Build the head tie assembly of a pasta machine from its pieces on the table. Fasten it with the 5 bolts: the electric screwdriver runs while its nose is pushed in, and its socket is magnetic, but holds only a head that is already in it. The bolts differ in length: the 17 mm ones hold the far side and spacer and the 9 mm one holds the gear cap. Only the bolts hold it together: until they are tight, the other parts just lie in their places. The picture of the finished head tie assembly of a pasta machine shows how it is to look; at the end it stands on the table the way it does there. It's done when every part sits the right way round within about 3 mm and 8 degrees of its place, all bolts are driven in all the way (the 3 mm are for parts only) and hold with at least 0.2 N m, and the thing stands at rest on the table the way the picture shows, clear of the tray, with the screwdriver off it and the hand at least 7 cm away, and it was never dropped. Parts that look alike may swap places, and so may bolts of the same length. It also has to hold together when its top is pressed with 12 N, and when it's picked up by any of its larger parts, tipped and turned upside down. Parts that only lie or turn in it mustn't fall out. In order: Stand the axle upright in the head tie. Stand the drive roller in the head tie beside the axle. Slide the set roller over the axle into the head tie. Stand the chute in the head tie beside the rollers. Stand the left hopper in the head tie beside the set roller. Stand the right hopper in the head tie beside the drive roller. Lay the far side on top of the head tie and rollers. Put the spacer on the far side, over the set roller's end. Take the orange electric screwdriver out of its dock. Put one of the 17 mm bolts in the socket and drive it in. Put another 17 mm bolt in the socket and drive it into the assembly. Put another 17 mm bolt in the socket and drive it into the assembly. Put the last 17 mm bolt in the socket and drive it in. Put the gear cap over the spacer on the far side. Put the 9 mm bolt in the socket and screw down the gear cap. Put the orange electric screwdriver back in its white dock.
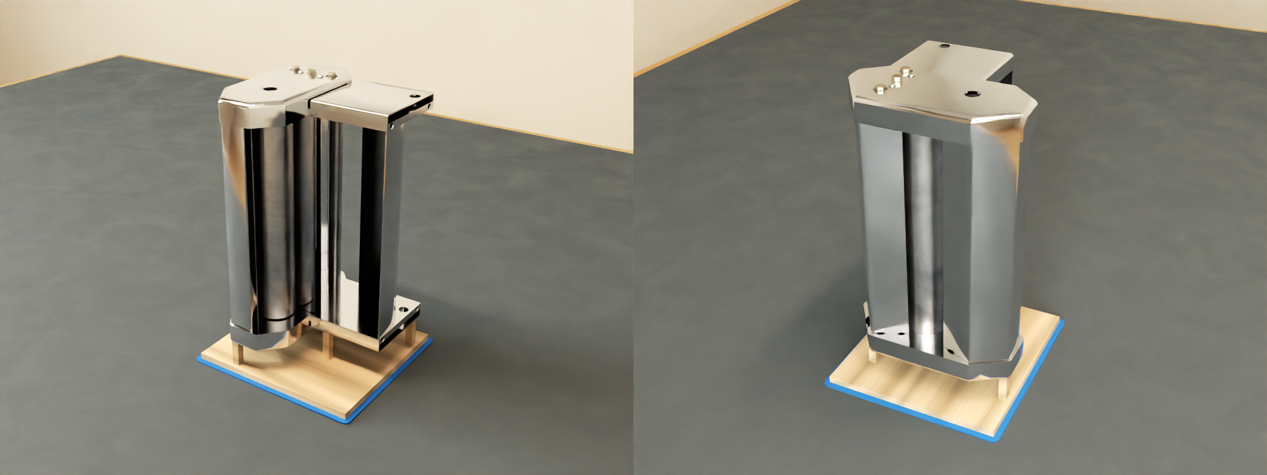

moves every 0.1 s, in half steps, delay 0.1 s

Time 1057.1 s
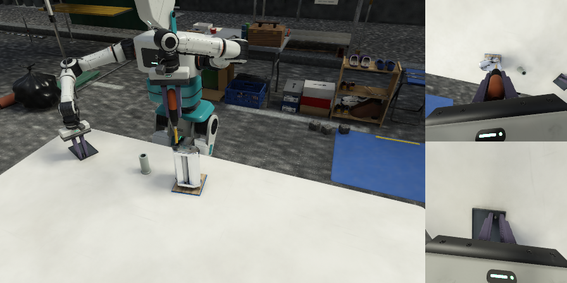C535 R333719542501600500426500433019e316631613 L461630484499600499400499500029e519586528

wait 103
R503502503
R503498503
R503494503
R500492500
hold
hold
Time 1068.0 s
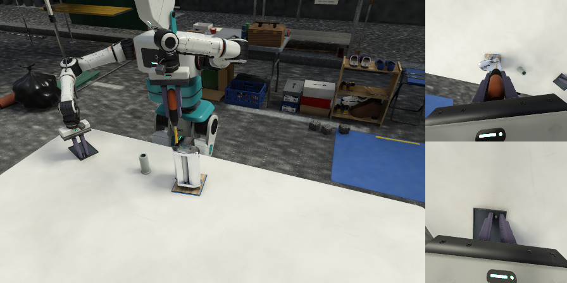C535 R333718542501600500426501433019e316631613 L461630484499600499400499500029e519586528

R500500500500500500496
hold
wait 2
R500500500500500500496
hold
R500498500499500498497
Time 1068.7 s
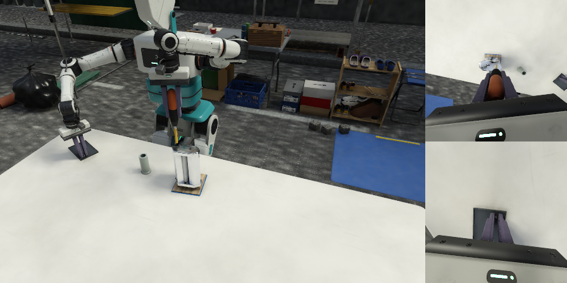C535 R333718542501600500426501433011e316631613 L461630484499600499400499500029e519586528

hold
R498500501500500500497
hold
hold
hold
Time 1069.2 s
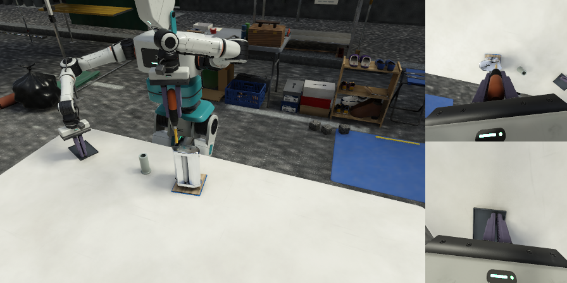C535 R333718542501600500426501433006e316631613 L461630484499600499400499500029e519586528

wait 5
R500498500
R500494500
R495490507505500506500
R489490518512500514500
R487494522517500517500
R485498526519500518500
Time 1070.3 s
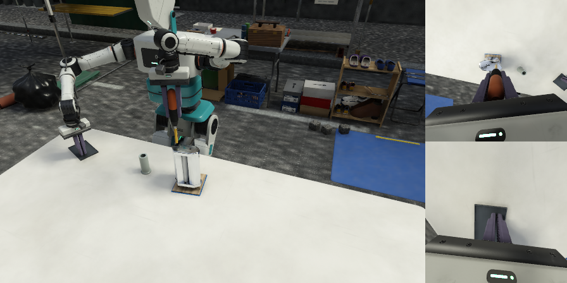C535 R331716544495600506426500433006e316630612 L461630484499600499400499500029e519586528

R485500526517500517500e510490475
R487498525516500515500
R490502516512500511500
R497506508
R500508503
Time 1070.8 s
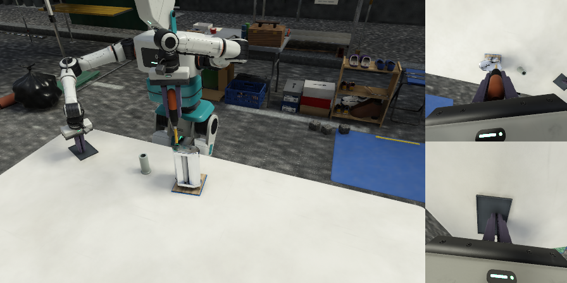C535 R328716550482596519426499433006e319628606 L461630484499600499400499500029e519586528

R500508500500500500513
hold
hold
hold
hold
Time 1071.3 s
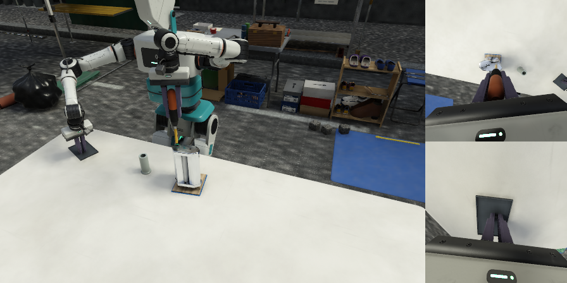C535 R328717550482596520426499433019e319629606 L461630484499600499400499500029e519586528

hold
hold
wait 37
R498500501496500495496
R498500501488498489500
R497500503484498485500
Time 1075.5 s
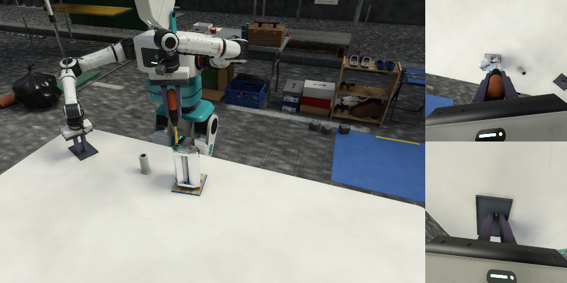C535 R328717550484597517426500433019e318629607 L461630484499600499400499500029e519586528

R495502504483500483500
R497502503483500483496
R498500501483498483500
R498500501488500486500
R498500501495500494500
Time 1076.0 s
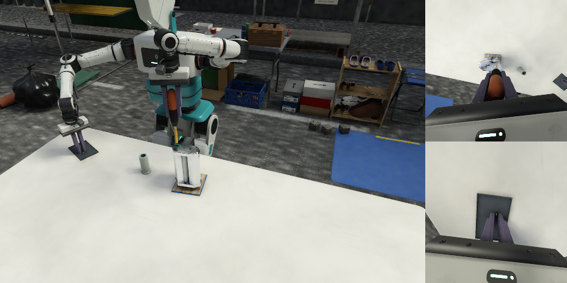C535 R327718551499600501427500432011e313628620 L461630484499600499400499500029e519586528

hold
hold
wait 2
R500502500
R503506500
R503508500
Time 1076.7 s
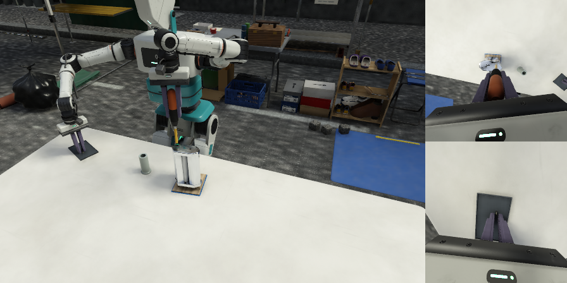C535 R327718551501600500427500432011e312629622 L461630484499600499400499500029e519586528

hold
hold
R501500502499500498489
hold
R500500500
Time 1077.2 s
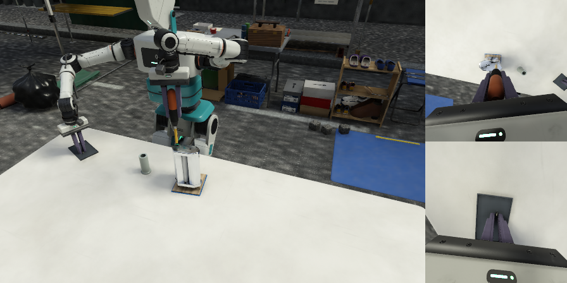C535 R328719551501600500427501432011e312629622 L461630484499600499400499500029e519586528

hold
hold
hold
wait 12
R500492500 L494500505
R501472502 L481504514501502504500
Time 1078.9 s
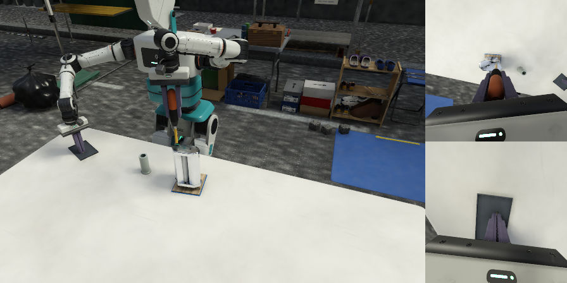C535 R328719551501600500427501432002e312629622 L461630484499600499400499500029e519586528

R510450499496498495500 L465506527504504507500
R525434492490494485500 L452508539506504510500
R544432486483490478500 L440508547506506513500
R561442482481488474500 L434504549506506516500
R573452477481488474500 L433500548507506518500e490502498
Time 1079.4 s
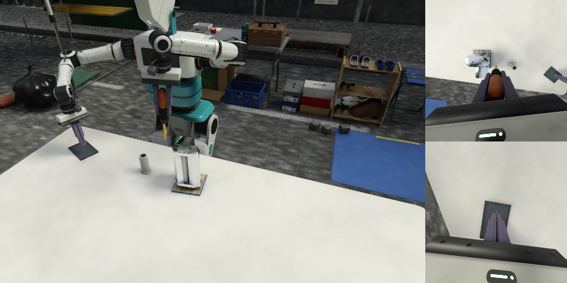C535 R335703549513599490431502428002e311625628 L448633494490599503401490504029e518587527

R580458476482488473500 L433502550509508519500
R583462476482488473500 L433502550509508519500
R587460475481488474500e498498501 L433504550509508519500
R591460474481490474500 L433506548509508519500e486512493
R594460477482490476500 L434510546509510519500
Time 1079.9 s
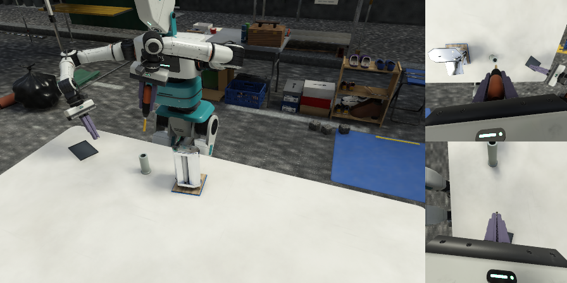C535 R358692542538589476440504420002e310625630 L429634508474596512404472510029e515590525

R595462478483490478500 L437514547510510521500
R595464478483490478500 L439526545510508521500
R591464477484490479500 L443530538509508519500
R578466477486492481500 L458530531506506516500e496522493
R565472481490494485500 L471528522504504510500
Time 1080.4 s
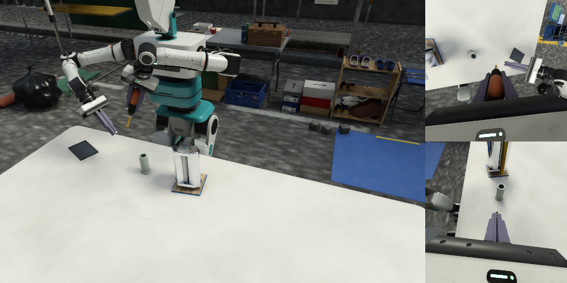C535 R384681535558575468449503414002e311627626 L412641520458588522412455515029e512596522

R548474488491496489500 L482524513
R532480494495498494500 L490518506501500502500
R514490498 L497510503
R504496499499500498500
R500500500
